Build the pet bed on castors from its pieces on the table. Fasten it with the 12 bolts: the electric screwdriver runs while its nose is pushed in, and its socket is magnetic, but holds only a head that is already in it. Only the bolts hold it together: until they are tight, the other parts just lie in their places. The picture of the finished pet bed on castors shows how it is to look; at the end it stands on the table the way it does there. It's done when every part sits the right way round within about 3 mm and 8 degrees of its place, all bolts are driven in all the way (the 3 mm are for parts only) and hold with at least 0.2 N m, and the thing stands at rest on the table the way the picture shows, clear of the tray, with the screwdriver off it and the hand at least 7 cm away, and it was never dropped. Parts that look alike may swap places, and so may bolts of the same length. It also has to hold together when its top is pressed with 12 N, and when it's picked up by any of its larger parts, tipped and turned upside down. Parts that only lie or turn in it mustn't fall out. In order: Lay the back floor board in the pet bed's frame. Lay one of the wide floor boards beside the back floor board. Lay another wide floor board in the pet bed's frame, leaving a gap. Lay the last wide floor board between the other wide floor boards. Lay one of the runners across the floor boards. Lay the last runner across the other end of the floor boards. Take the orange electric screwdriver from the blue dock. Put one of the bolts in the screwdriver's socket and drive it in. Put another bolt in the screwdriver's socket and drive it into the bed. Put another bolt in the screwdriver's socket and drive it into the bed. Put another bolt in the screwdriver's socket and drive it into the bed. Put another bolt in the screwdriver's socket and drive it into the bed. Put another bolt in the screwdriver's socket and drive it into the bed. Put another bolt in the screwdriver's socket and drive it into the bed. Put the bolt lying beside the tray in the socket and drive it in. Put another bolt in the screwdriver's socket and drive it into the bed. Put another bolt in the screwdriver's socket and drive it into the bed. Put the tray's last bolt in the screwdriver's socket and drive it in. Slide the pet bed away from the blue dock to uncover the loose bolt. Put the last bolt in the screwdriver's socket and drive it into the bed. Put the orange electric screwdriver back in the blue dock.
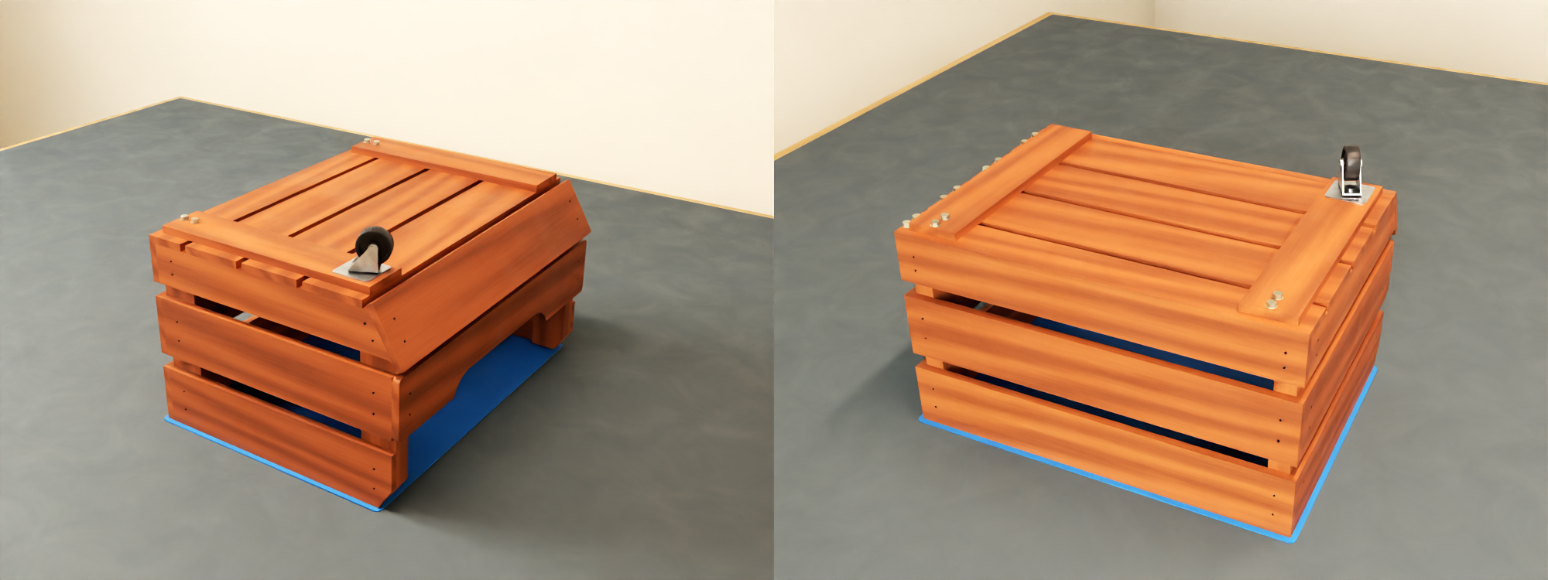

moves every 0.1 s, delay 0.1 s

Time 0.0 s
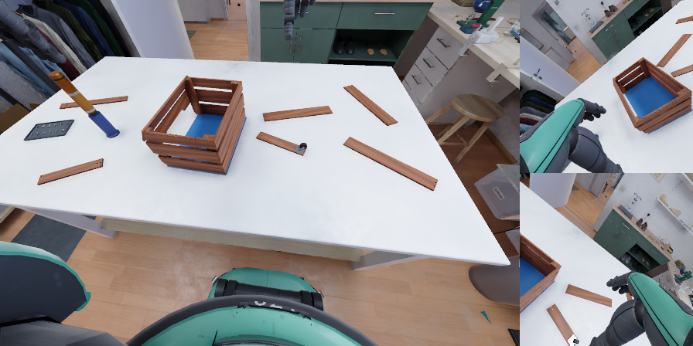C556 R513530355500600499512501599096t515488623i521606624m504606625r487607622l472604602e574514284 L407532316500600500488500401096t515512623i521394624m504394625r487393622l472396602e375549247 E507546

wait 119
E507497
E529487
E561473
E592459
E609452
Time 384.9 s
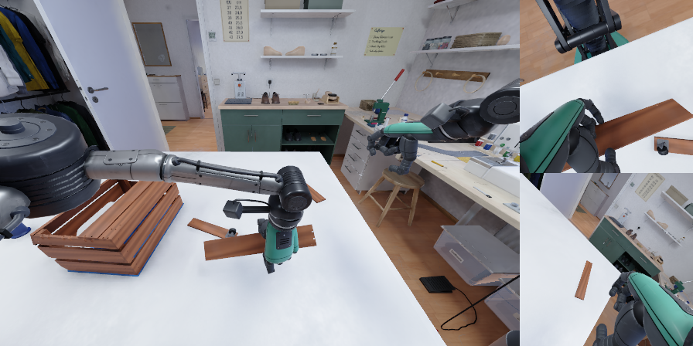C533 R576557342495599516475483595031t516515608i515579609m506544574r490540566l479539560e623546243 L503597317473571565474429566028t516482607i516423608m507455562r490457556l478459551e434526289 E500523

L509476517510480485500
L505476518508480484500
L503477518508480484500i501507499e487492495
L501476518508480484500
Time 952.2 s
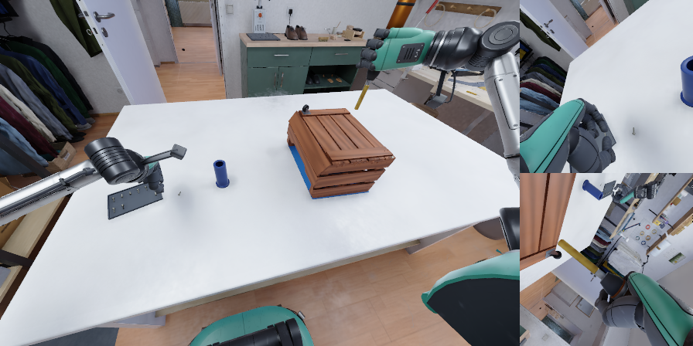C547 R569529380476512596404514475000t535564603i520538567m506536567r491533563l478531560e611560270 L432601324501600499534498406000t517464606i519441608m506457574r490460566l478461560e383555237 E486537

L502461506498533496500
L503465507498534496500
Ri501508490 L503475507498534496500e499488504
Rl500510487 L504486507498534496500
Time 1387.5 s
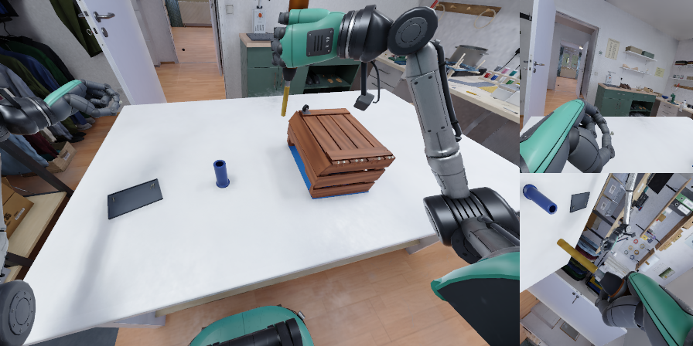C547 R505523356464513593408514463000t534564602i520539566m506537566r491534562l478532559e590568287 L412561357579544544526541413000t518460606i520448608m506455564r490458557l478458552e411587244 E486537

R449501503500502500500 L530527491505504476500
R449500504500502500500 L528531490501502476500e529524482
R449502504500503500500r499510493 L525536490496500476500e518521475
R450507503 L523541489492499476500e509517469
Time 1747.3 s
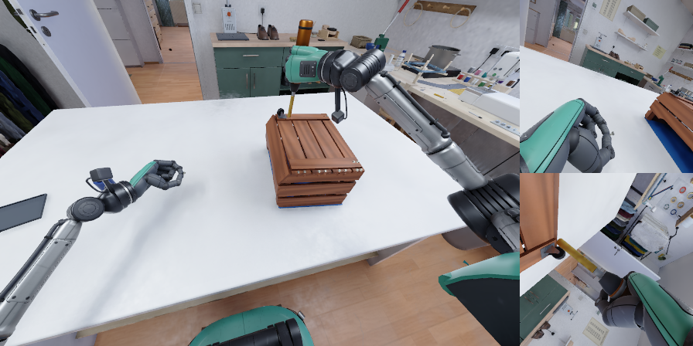C547 R523541385504512599401514502000t534564602i520539566m505538566r491534562l478532559e599561284 L447599332587536533533508406000t518460607i519448608m506455564r490458557l478459552e406595209 E486537

R455503478500496500500 L500493499507494476500
R456504478499496500500 L501493499507494476500
R456503478499495500500 L501493499506494477500
R455504477499495500500 L501491499506495479500
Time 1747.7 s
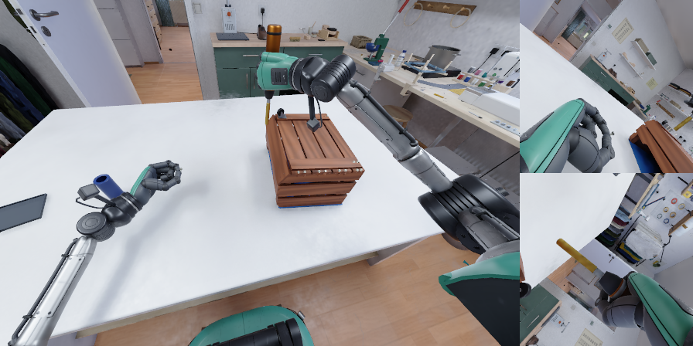C547 R504543376498512599401514496000t534564602i520539566m505538566r491534562l478532559e590567288 L447595332590502543543504410000t518460607i519448608m506455564r490458557l478459552e421603205 E486537

R455504477499495500500m500509492 L501489499504496484500
R455504478500495500500r499510493 L501487498503498490500
R455503478500495500500 L501486499502499495500
R456504477499495500500l500509489 L501489499
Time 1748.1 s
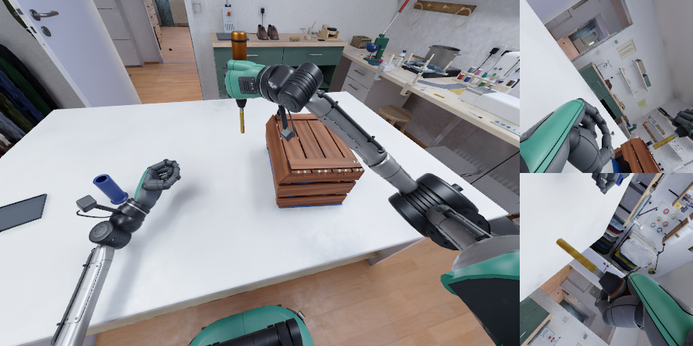C547 R485545367491512599402515489000t534564602i520539566m506537566r491534562l478532559e578571291 L447590332586481547548500412000t518460607i519448608m506455564r490458557l478459552e429605205 E486537

R456504477499495500500m500510493 L500493499
R456505477499496500500 L500496499
R455504478500496500500 L500498500
R455504478500495500500
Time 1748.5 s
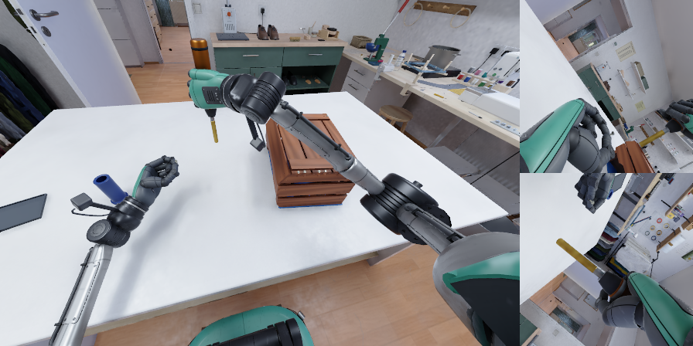C547 R466547357485512598402515483000t534564602i520539566m506537566r491534562l478532559e565574293 L447587332586480547548500412000t518460607i519448608m506455564r490458557l478459552e428605205 E486537

R456504478499495500500
R458504479499495501500 Lt500496498
R466504483499496501500
R476504488499497500500i501508491
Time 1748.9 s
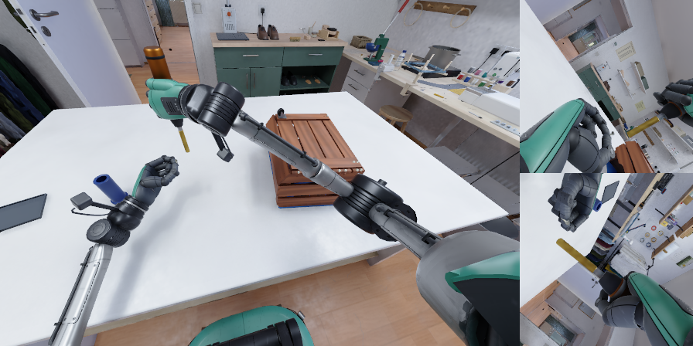C547 R447549349479512597404514477000t534564602i520539566m506537566r491534562l478532559e552575293 L447587332586480547548500412000t518460607i519448608m506455564r490458557l478459552e428605205 E486537

R488503494
R496502497500499500500
hold
R501500499
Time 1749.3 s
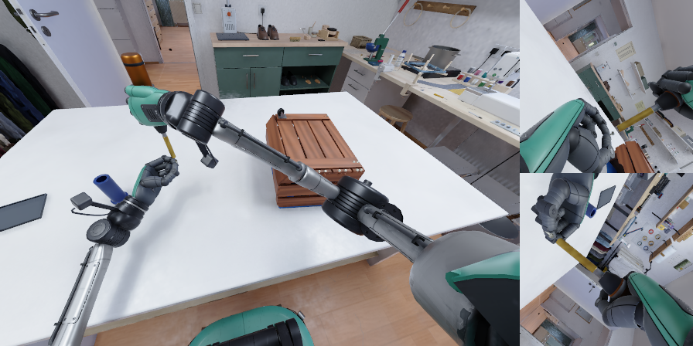C547 R443551347477512597404514475000t534564602i520539566m506538566r491534562l478532559e550575293 L447587332586480547548500412000t518460607i519448608m506455564r490458557l478459552e428605205 E486537

hold
hold
hold
hold
hold
hold
Rm499510493
Rr498510492
hold
hold
hold
hold
hold
Rm500510493
hold
Rr499510492
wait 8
Rr499510493
hold
hold
hold
Li501503498
hold
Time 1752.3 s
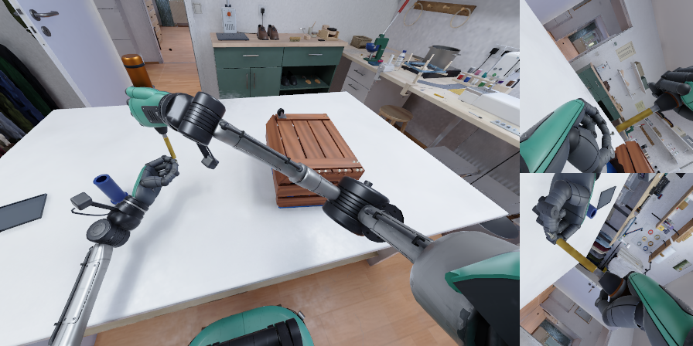C547 R443551347477512597404514475000t534564602i520539566m505538566r491534562l478532559e550575293 L447587332586480547548500412000t518460607i519448608m506455564r490458557l478459552e428605205 E486537

Rl499509489
Li500503498
hold
hold
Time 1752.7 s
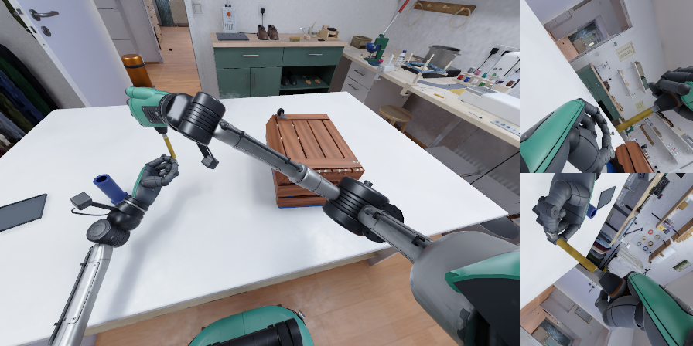C547 R443551347477512597404514475000t534564602i520539566m505538566r491534562l478532559e550575293 L447587332586480547548500412000t518460606i520448608m506455564r490458557l478459552e428605205 E486537

Ri500508491
hold
Rl500509489
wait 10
Rr499509492
Ri501507490
hold
hold
hold
hold
hold
hold
Rm500510493
hold
hold
hold
hold
hold
Rr498510493
hold
Ri500508491
Lt501496497
hold
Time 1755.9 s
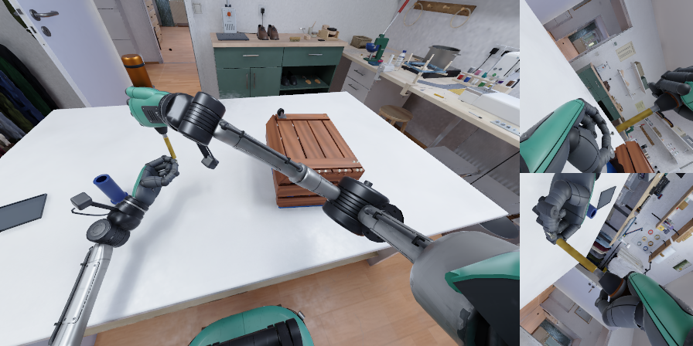C547 R443551347477512597404514475000t534564602i520539566m506538566r490534562l478532559e550575293 L447587332586480547548500412000t517460606i519448608m506455564r490458557l478459552e428605205 E486537

hold
hold
hold
Rr499510492
hold
hold
hold
hold
Ri501508491
hold
hold
hold
Rr499510493l499508488
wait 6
Rl500509489
L500498500499500499500t501494497i501504498m500500499r499499499
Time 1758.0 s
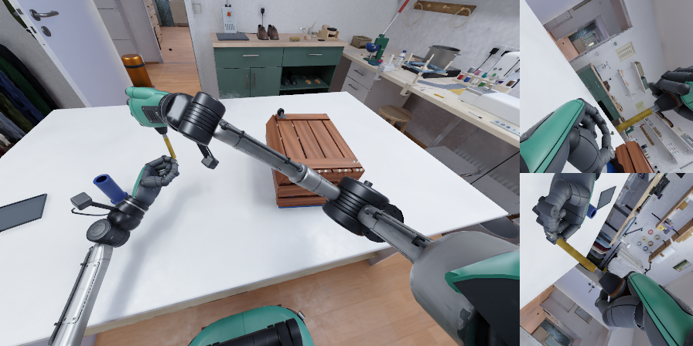C547 R443551347477512597404514475000t534564602i520539566m506538566r491534562l478532559e550575293 L447587332586480547548500412000t518460606i519448608m506455564r490458557l478459552e428605205 E486537

L499497500499500497500l500500499
L499497499500500496500
L500497499500500496500m500500499r500499499
L501498500500500497500l500499499
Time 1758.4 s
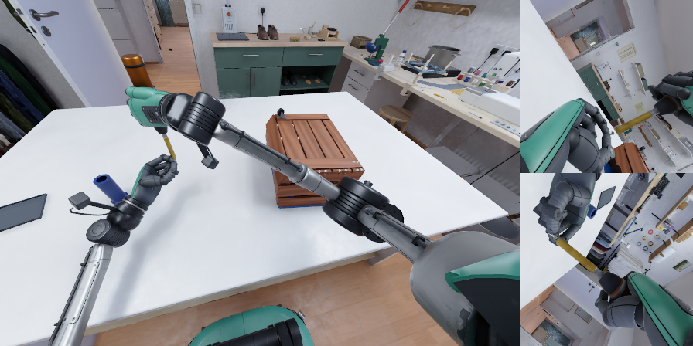C547 R443551347477512597404514475000t534564602i520539566m506538566r491534562l478532559e550576293 L447586332585477547548497412000t518460606i520448608m506455563r490457557l478459551e428605205 E486537

Rr499510492 L501498500501500498500
hold
L500499500500500499500
hold
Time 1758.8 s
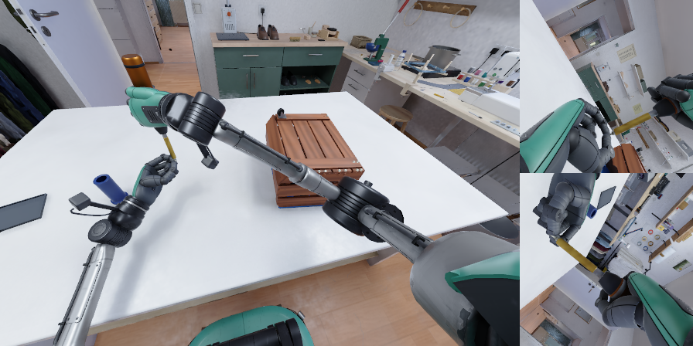C547 R443551347477512597404514475000t534564602i520539566m506538566r491534562l478532559e550575293 L447586332585475547548496412000t518460606i520448608m507455563r490457556l478458551e429605205 E486537

hold
Rm499510493
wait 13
Rm500509492
hold
hold
Rm500510493r498510493
hold
Ri500507490
hold
hold
hold
hold
hold
L500499499
hold
Rr499510492 L500498499
Ri501508491 Lt501494496
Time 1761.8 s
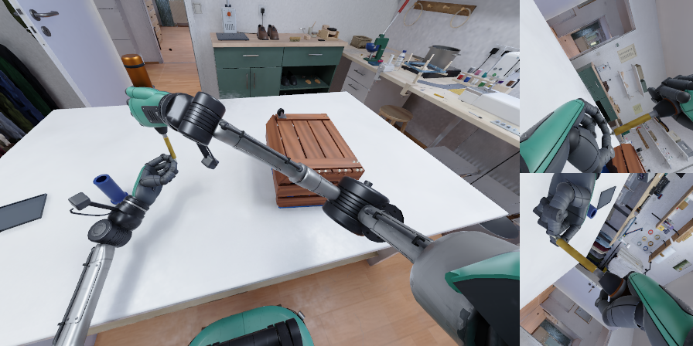C547 R443551347477512597404514475000t534564602i520539566m506537566r490534562l478532559e550575293 L447586332584475547548496412000t518460606i520448608m507455563r490457556l478458551e429605205 E486537

hold
hold
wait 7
L500498499
hold
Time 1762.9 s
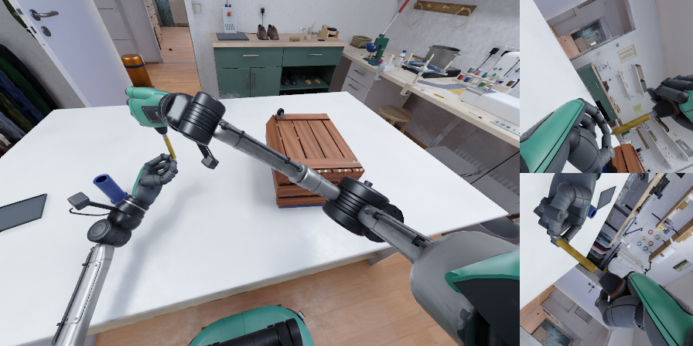C547 R443551347477512597404514475000t534564602i520539566m506537566r490534562l478532559e550575293 L447585332584475547548496412000t518460606i520448608m507455563r490457556l478458551e429605205 E486537

hold
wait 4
Rr499510493
hold
hold
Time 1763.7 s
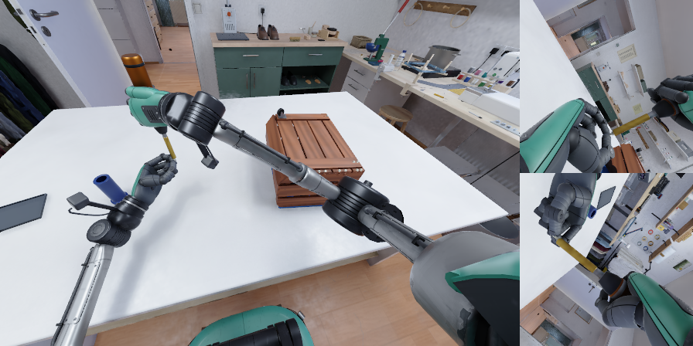C547 R443551347477512596404514475000t534564602i520539566m506537566r491534562l478532559e550575293 L447585332584475547548496412000t518460606i520448608m507455563r490457556l478458551e429605205 E486537

hold
Rl500509488
L501498500
L501497500
L500496499
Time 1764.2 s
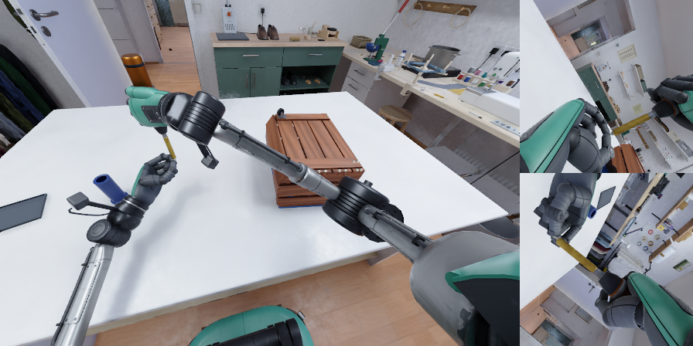C547 R443551347477512596404514475000t534564602i520539566m506537566r491534562l478532559e550575293 L447585332584474547548496412000t517460606i520448608m507455563r490457556l478458551e429605205 E486537

L500496499t502494496
hold
hold
Rl500509489
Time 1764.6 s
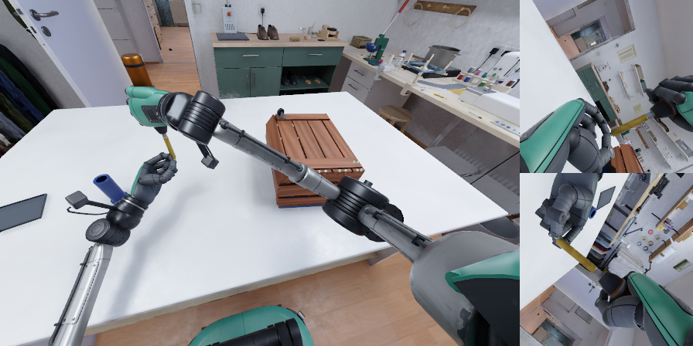C547 R443551347477512596404514475000t534564602i520539566m506537566r491534562l478532559e550575293 L447584332584475547548496412000t518460606i520448608m507455563r490457556l478458551e428605205 E486537

hold
Rm499510494
hold
hold
Rm500510493
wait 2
L500498499t502491494i501507495m500500501r500501501l501501501
L500497499500500501500t503485490i502513491
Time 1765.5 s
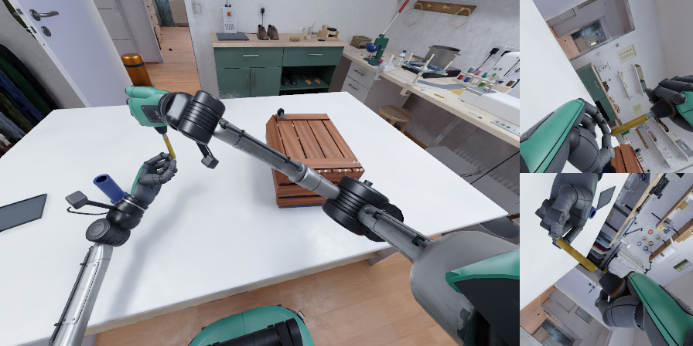C547 R443551347477513596404514475000t534564602i520539566m505538566r491534562l478532559e550575293 L447584332584474547548496412000t518460606i520448608m507455563r490457556l478458551e428605205 E486537

L500495499499500502500t504482487i503516489
L500494499t503482487r500500499
Rr499510492 L500494499t504481487m500500499r500499499
L501495499500500501500l500499499
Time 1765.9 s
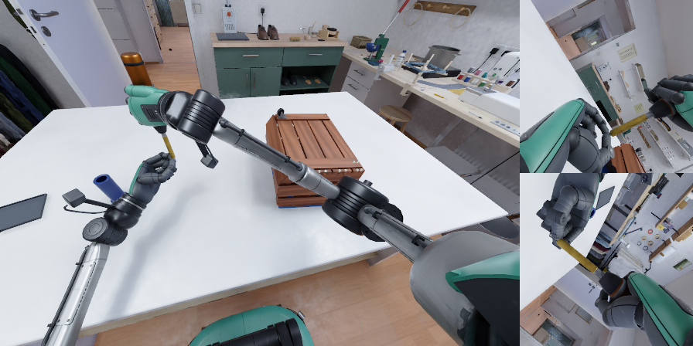C547 R443550347477513596404514475000t534564602i520539566m505538566r491534562l478532559e550575293 L447583331585476547548496412000t517460606i519448608m507455564r490457556l478459551e426604204 E486537

L501495499i504516488
Ri500508491 L500495499
hold
hold
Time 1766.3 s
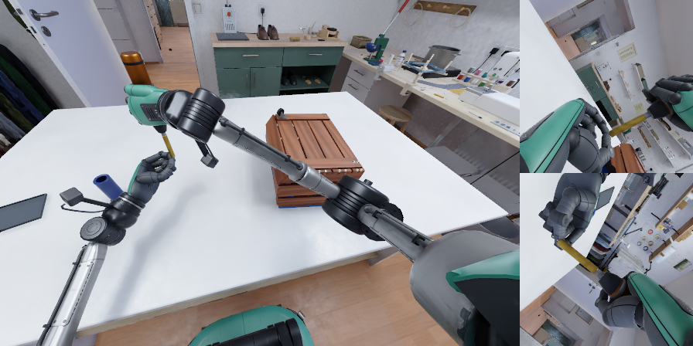C547 R443550346477514596404514475000t534565602i520539566m505538566r491534562l478532559e550575293 L447582331585477547548496412000t517460606i519448608m507455563r490457556l478458551e425604204 E486537

Rl500508489
L501498499
hold
hold
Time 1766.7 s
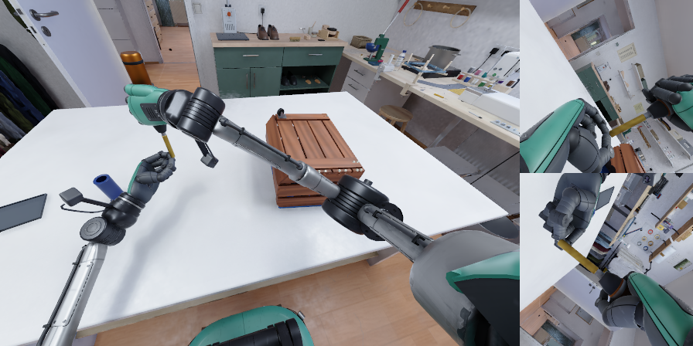C547 R443550346477514596404514475000t534565602i520539566m505538566r491534562l478532559e550575293 L447582331585477547548496412000t517460607i519448608m507455563r490457556l478458551e425604204 E486537

hold
hold
hold
hold
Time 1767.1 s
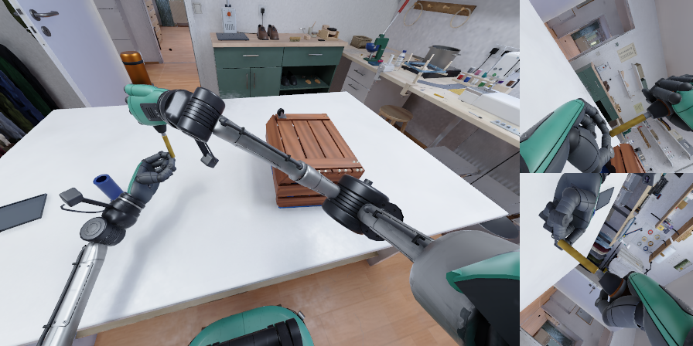C547 R443550346476514596404514475000t534565602i520539566m505538566r491534562l478532559e550575293 L447582331585477547548496412000t517460607i519448608m507455563r490457556l478458551e425604204 E486537

hold
Ri501507490
Rm500509492
L500501501
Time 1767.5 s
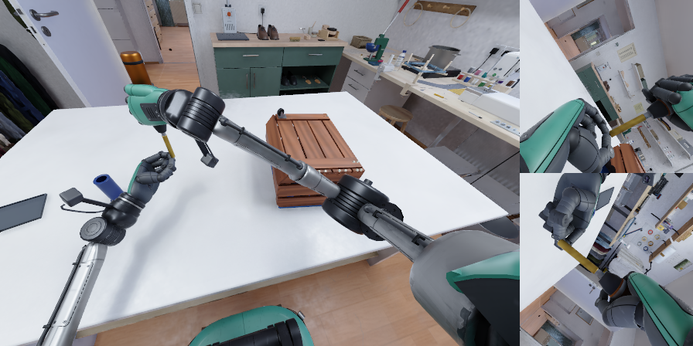C547 R443550346476514596404514475000t534564602i520539566m505538566r491534562l478532559e550575293 L447582331585477547548496412000t517460607i519448608m507455563r490457556l478458551e425604204 E486537

L500503501501500499500t503486491i503512493
L500504501t501496498i501504498
Rm500510493 L501504501500500499500t500501500i500499500
L501503501500500499500t500502500
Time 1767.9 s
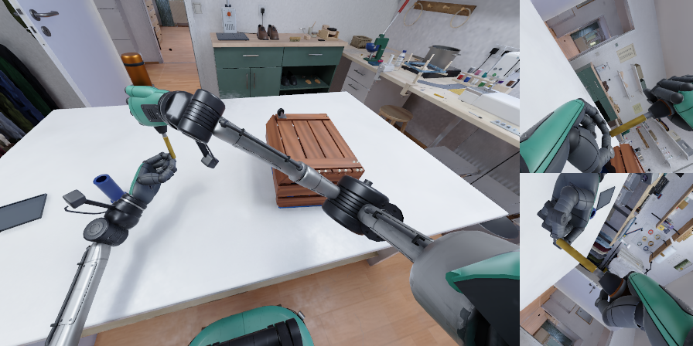C547 R443551347477513596404514475000t534564602i520539566m506537566r491534562l478532559e550575293 L447583332585475547548496412000t517460607i519448608m507455563r490457556l478458551e427605205 E486537

L500503500t500503500i500497500
L500503500499500501500t500503500i499497500
L500504500499500503500t500504500i499494500m500501503r500501502l500501501
L500505500500500504500t500502500m500501506r500500504l501503503
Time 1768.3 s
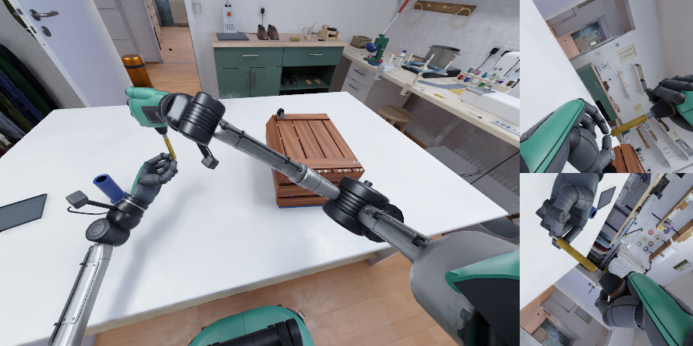C547 R443551347477512596404514475000t534564602i520539566m506537566r491534562l478532559e550575293 L447585332585476547548497412000t517463607i519444608m507456563r490457556l478458551e428605205 E486537

Ri501508491 L499507499500500504500r500501505l500501504
Rr498510493 L499506499500500503500m500500506r500501503l501502504
Rl500507489 L500506500501500503500m500500505r500503504l501501506
L500503500m500500505r500502504
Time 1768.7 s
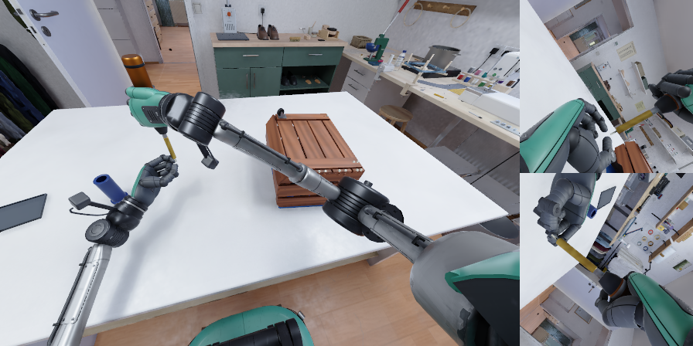C547 R443551347477512597404514475000t534564602i520539566m506538566r490534562l478532559e550576293 L447588332586480547548499412001t517465607i518441608m507457571r490459561l479461556e428605205 E486537

Lm500500502
Lm500500502r500500502
Lr500500502
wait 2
Ri500508491
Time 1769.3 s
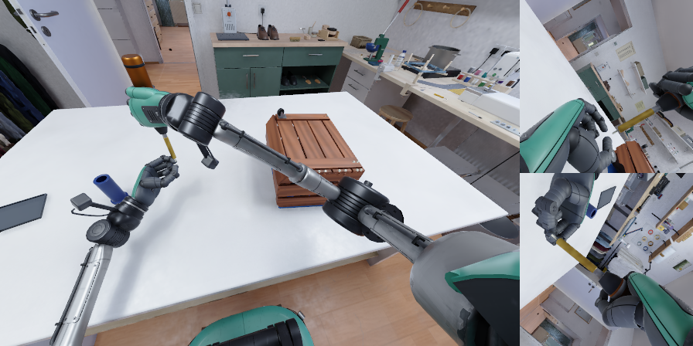C547 R443551347477512597404514475000t534564602i520539566m506538566r490534562l478532559e550575293 L447588332586480547548500412001t517465607i518441608m507457574r490460566l479461559e428605205 E486537

hold
Rr499510492
hold
hold
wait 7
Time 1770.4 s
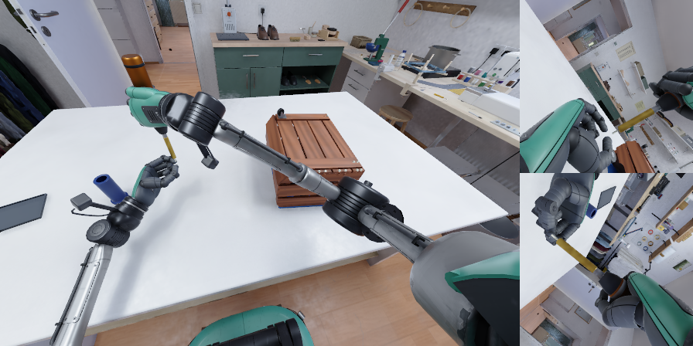C547 R443551347477512597404514475000t534565602i520539566m505538566r490534562l478532559e550575293 L447588332586480547548500412001t517465607i518441608m507457574r490460566l479461559e428605205 E486537

Rm499510493
hold
hold
hold
hold
Ri501507491m500510493
Rl501507489
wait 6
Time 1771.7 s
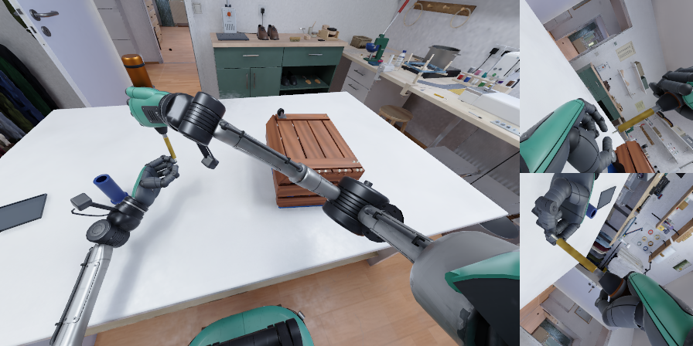C547 R443551347477512597404514475000t534564602i520539566m505538566r491534562l478532559e550575293 L447588332586480547548500412001t517465607i518441608m507457574r490460566l479461559e428605205 E486537

Rr499510493
hold
hold
hold
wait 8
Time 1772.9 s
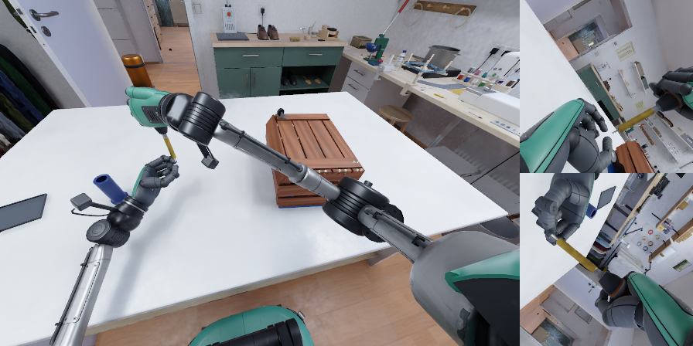C547 R443551347477512597404514475000t534564602i520539566m505538566r491534562l478532559e550575293 L447588332586480547548500412001t517465607i518441608m507457574r490460566l479461559e428605205 E486537

Rr499510492
hold
hold
Rl500507490
Rm500510493
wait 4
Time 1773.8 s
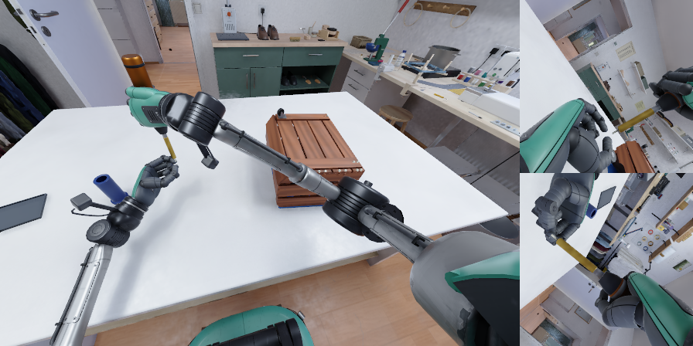C547 R443551347477512597404514475000t534564602i520539566m506538566r491534562l478532559e550575293 L447588332586480547548500412001t517465607i518441608m507457574r490460566l479461559e428605205 E486537

hold
hold
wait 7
Rl500507489
hold
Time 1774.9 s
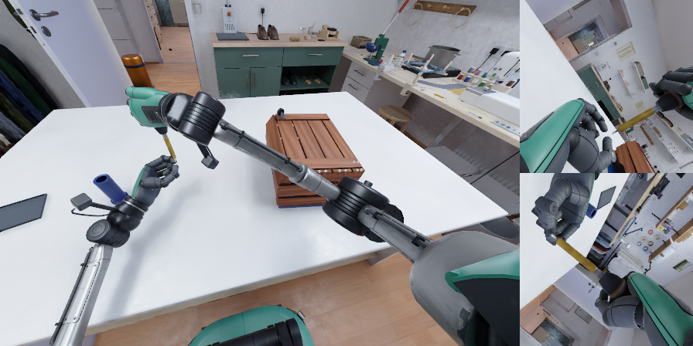C547 R443551347477512597404514475000t534564602i520539566m506538566r491534562l478532559e550575293 L447588332586480547548500412001t517465607i518441608m507457574r490460566l479461559e428605205 E486537

hold
Ri500508490
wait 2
Rr498510493
R501497500 L500501500
R501494500 L500503500
R507491502499501500500l501507489 L500505499
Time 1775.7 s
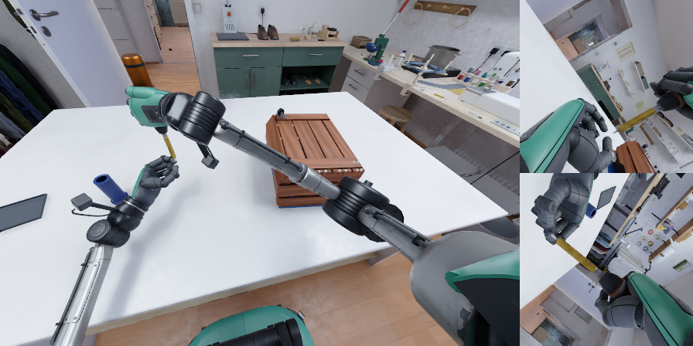C547 R443550347477512597404514475000t534564602i520539566m506538566r490534562l478532559e550575293 L447589332586480547548500412001t517465607i518441608m507457574r490460566l479461559e429605205 E486537

R515488506499502500500 L501507499
R527487512499503500500 L501507499
R537488516500505500500 L501505500
R544489519499506500500e527498499 L500503500
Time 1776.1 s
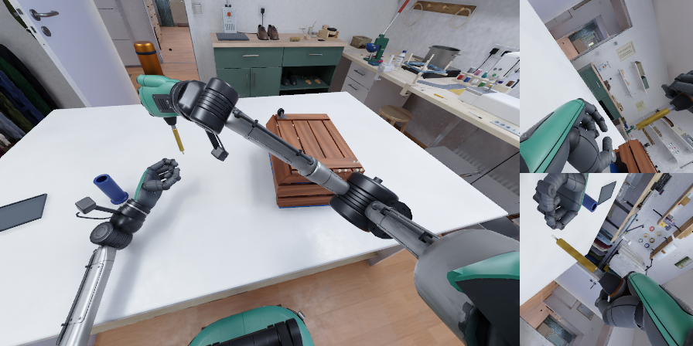C547 R453545351481512597403514479000t534564602i520539566m506538566r490534562l478532559e557573294 L447591332586480547548500412001t517465607i518441608m507457574r490460566l479461559e431605205 E486537

R545489520499506499500r499510492 Le497499499
R544489520499505499500
R544490520500506500500
R545491520500506500500
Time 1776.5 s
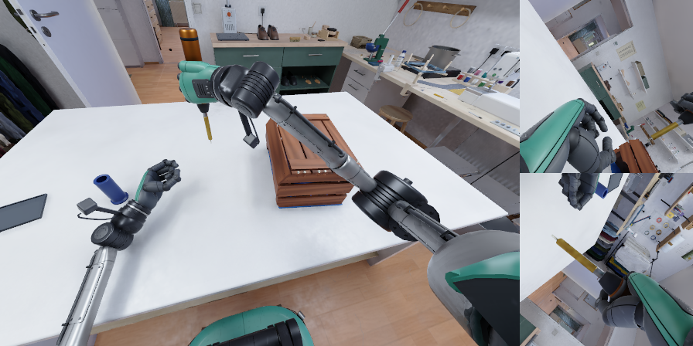C547 R472542360489512599402515487000t534564602i520539566m506538566r490534562l478532559e569572294 L447592332586480547548500412001t517465607i518441608m507457574r490460566l479461559e430605205 E486537

R545492520499506500500
R544494521499506500500
R544496521499506500500
R545497521499506500500
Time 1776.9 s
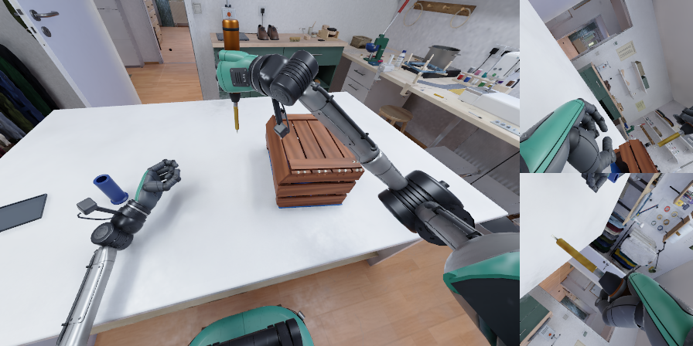C547 R491540369497512599401514495000t534564602i520539566m506538566r490534562l478532559e581569291 L447592332586480547548500412001t517465607i518441608m507457574r490460566l479461559e430605205 E486537

R546496521499506500500
R546497521500506500500
R546497521500506500500
R545497520499506500500i501507491
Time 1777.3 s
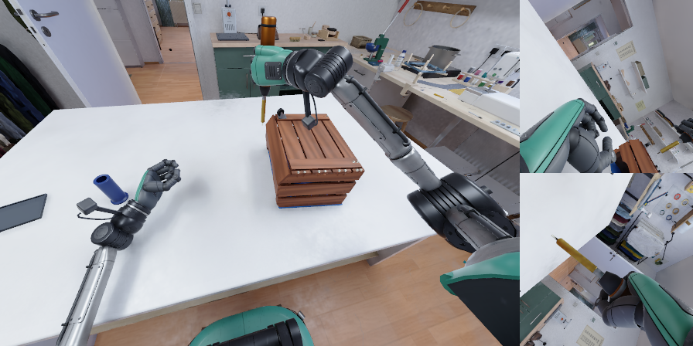C547 R511539378505512599401514503000t534564602i520539566m506538566r490534562l478532559e592565287 L447592332586480547548500412001t517465607i518441608m507457574r490460566l479461559e430605205 E486537

R545496520499506500500l500507490
R545497520500506500500
R545499520499506499500
R545500520499506500500
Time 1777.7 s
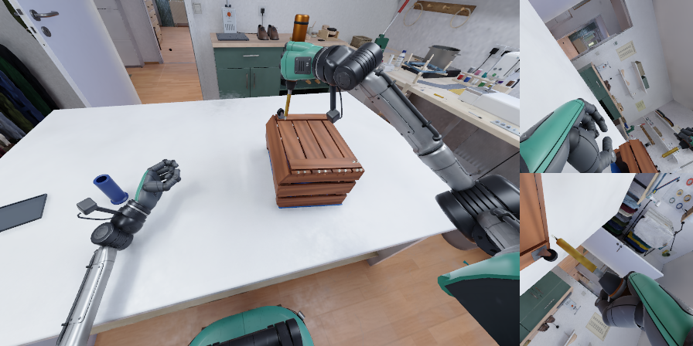C547 R530538386513513598402515512000t534564602i520539566m506538566r490534562l478532559e600561283 L447592332586480547548500412001t517465607i518441608m507457574r490460566l479461559e430605205 E486537

R544502520500506500500m499509492
R544504520500506500500
R544504520499506500500
R544505520499505500500
